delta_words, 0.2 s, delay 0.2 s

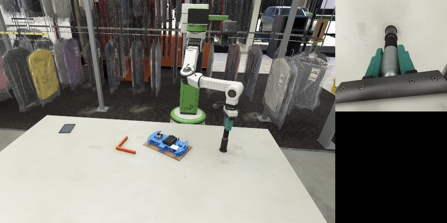R 365 636 1038, 0 100 0, -12 0 99, 32. Base. Camera 810, 1 46 89, 100 -2 0

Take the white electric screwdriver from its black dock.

R up 32 tipaway 0 close 32
